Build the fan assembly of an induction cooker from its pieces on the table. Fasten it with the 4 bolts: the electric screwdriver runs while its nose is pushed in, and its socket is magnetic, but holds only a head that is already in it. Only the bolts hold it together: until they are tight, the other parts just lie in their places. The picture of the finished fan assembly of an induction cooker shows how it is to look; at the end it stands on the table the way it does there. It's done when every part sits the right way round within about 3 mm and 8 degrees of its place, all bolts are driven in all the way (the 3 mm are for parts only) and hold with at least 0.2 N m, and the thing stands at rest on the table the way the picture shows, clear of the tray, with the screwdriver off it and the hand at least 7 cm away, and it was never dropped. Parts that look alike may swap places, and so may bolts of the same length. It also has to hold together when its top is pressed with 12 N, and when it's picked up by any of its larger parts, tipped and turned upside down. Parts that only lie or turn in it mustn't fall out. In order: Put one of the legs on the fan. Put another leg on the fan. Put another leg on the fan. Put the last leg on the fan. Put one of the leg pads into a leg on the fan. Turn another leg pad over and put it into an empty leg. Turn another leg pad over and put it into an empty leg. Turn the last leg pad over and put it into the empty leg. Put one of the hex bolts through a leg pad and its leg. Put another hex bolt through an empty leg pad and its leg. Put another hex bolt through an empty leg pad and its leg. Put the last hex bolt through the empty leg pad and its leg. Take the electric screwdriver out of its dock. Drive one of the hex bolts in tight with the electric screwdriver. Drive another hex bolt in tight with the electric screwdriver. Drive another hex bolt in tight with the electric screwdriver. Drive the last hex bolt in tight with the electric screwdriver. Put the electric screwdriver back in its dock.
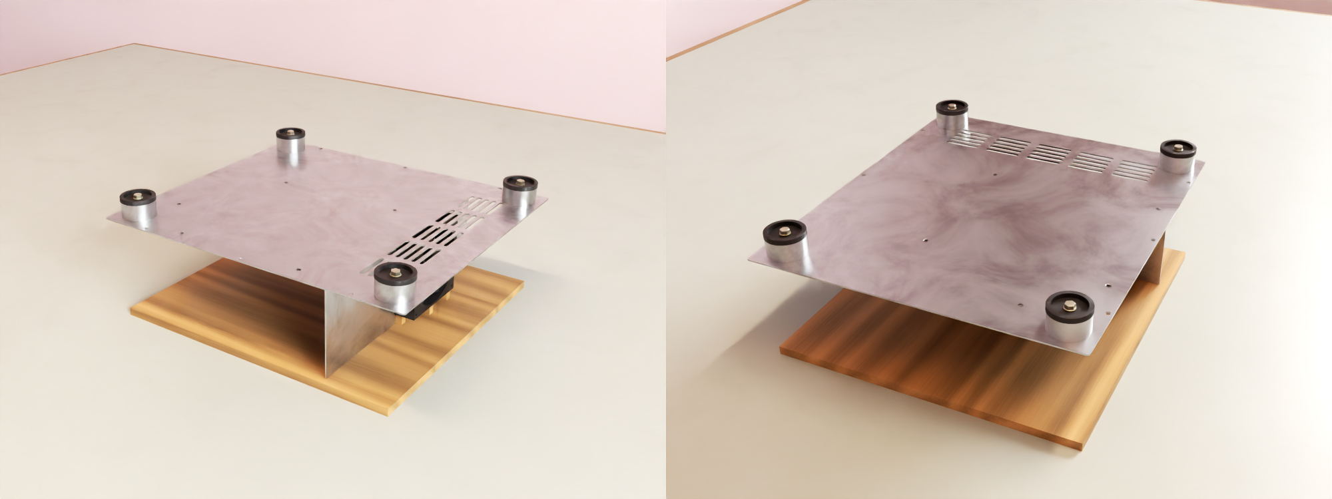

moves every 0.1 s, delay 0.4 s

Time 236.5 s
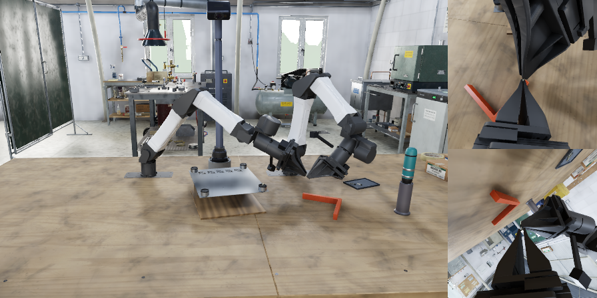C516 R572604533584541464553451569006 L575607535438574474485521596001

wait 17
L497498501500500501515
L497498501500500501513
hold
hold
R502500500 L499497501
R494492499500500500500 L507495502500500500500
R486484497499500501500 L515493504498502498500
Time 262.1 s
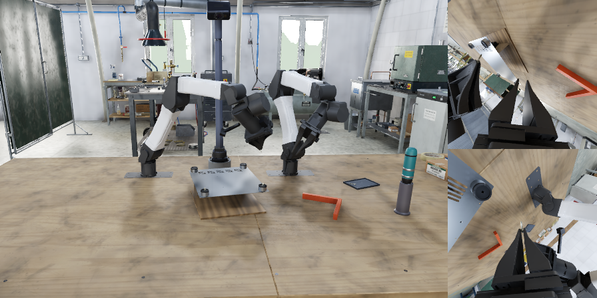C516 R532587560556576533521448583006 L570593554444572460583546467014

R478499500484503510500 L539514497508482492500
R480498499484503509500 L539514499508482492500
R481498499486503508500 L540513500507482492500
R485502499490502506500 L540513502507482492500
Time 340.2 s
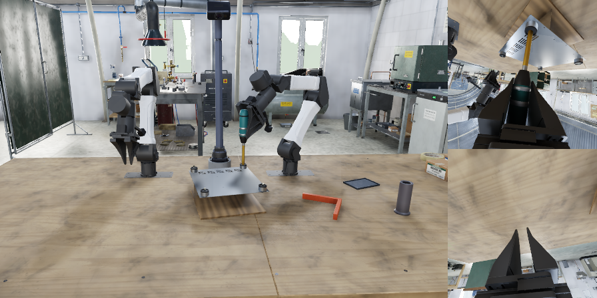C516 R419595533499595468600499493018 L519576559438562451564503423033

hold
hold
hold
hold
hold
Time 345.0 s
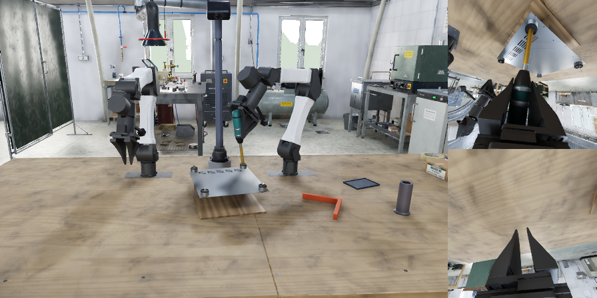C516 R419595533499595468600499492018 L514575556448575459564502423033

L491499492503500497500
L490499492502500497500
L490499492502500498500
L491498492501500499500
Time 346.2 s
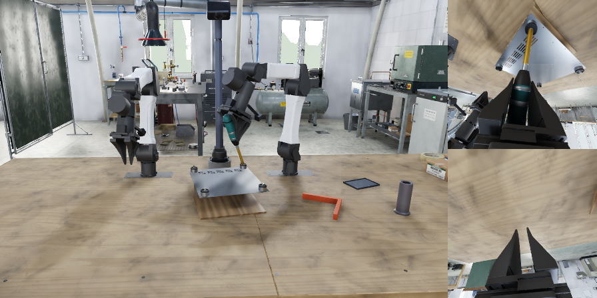C516 R419595533499595468600499492018 L510576553460586469564502423033

L494483494
L493482494
L489479495495501505500
L481476493493503507500
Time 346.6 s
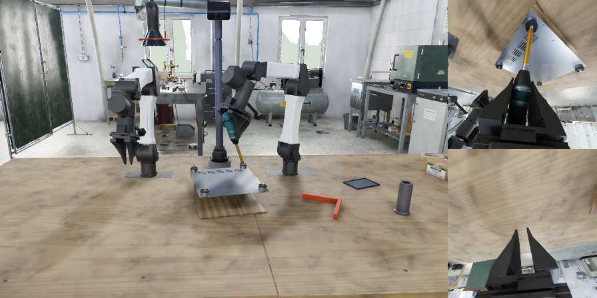C516 R419595533499595468600499492018 L510574552459586468564502423033

L464474490490505512500
L448473487488506517500
L436471486486507521500
L433470488486508523500
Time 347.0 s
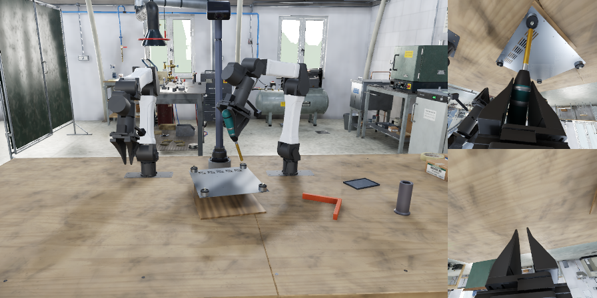C516 R419595533499595468600499492018 L508571552458585467563501422033

L436471493488508522500
L444474496489507520500
L456481499491505516500
L467485499493504514500
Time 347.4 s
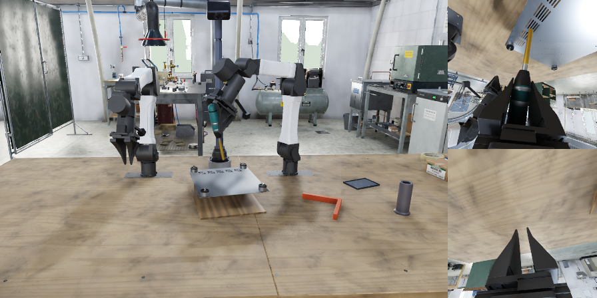C516 R419595533499595468600499492018 L492567549444574463557502418033

L479489499495502511500
L488489498495501510500
L491487498
hold
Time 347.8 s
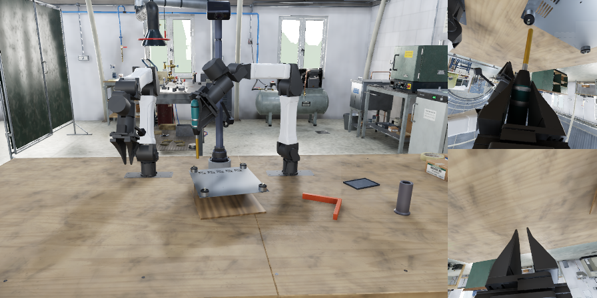C516 R419595533499595468600499492018 L474564549429559463549504413033

L492475498
hold
hold
hold
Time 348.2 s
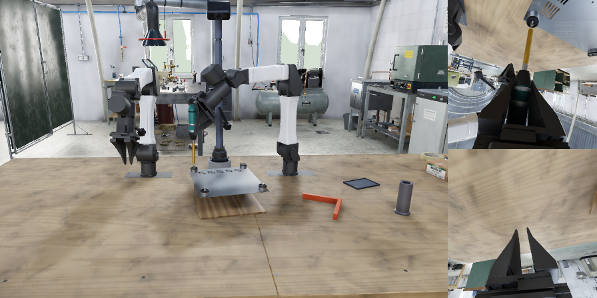C516 R419595533499595468600499492018 L473568549428559463549504413033

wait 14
L492476497495500509500
L492479496496500509500
L492481495496500508500
L491481496
L491482496
hold
L492483496
L491482496
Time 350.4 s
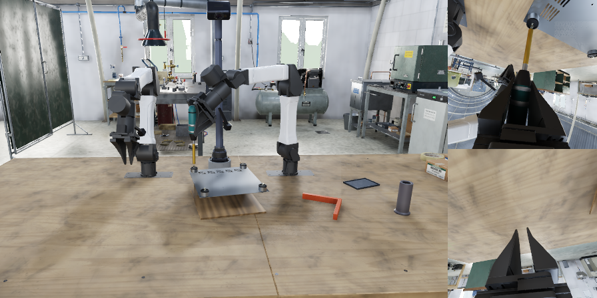C516 R419595533499595468600499492018 L473569549429559463549504413033

hold
L491480495
L491480495
hold
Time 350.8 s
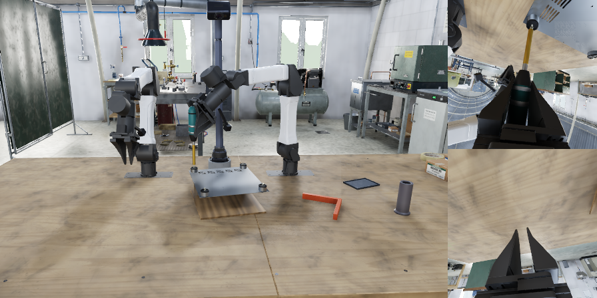C516 R419595533499595468600499492018 L473570549429560463549504413033

L492481496
L494482496496500507500
L495482497495501506500
hold
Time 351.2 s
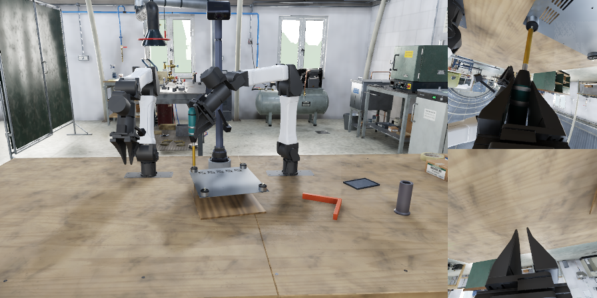C516 R419595533499595468600499492018 L473570549429559463549504413033

L495482497496500506500
L495482497
hold
hold
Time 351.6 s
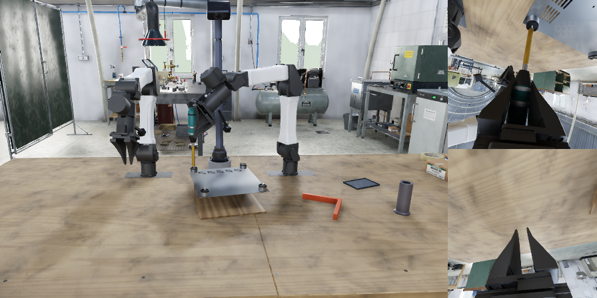C516 R419595533499595468600499492018 L473570549428559463548503412033

hold
hold
hold
hold
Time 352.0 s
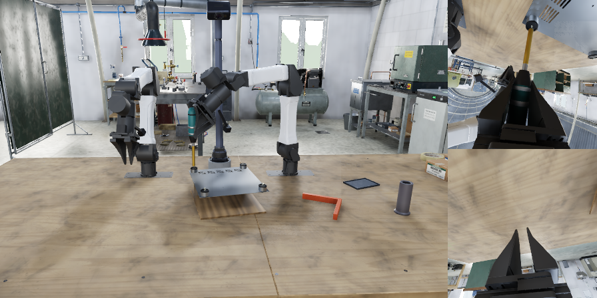C516 R419595533499595468600499492018 L473570549428559463548503412033

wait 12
L494479497
L493473496496500508500
L492468494495500509500
L491466495494501509500
L492469496494501508500
L493476496
L493481495495500507500
L493483496
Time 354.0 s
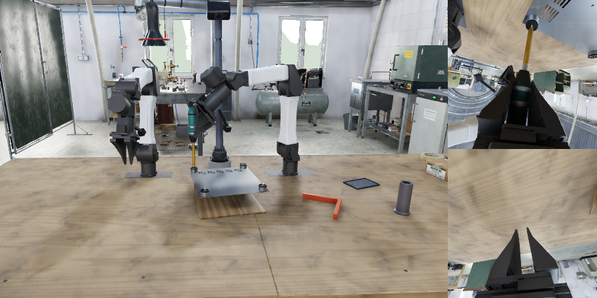C516 R419595533499595468600499492018 L473569549428559463548503412033

L493483495
L493483496
L493482495
L492482496
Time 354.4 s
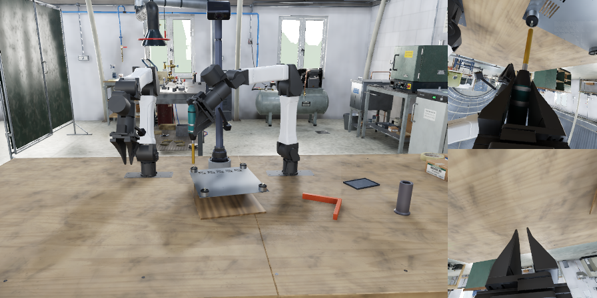C516 R419595533499595468600499492018 L473568549428558462548502412033

L492481495
L492479494495500508500
L492480494
hold
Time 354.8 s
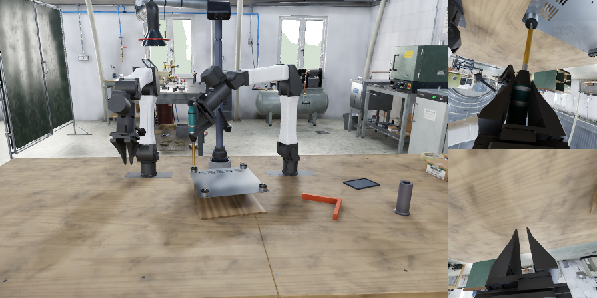C516 R419595533499595468600499492018 L473570549429559463548502412033

L492480495496500508500
L493481496497499508500
L493481497497499507500
L494481496
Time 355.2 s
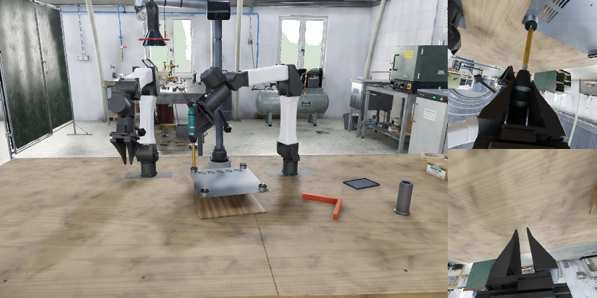C516 R419595533499595468600499492018 L473570549429559463548502412033

hold
hold
hold
hold
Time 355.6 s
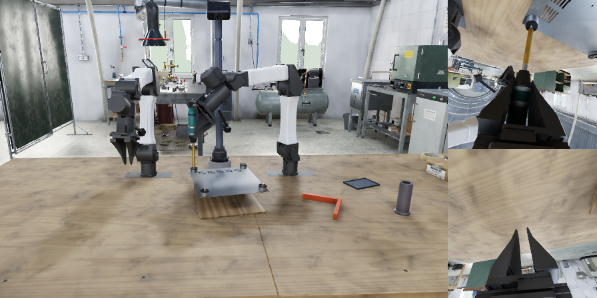C516 R419595533499595468600499492018 L473571549429559463548503412033

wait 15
L494480496
L493474495496500508500
L492469495495500509500
L492466495
L492468495
L492475496
L492480495
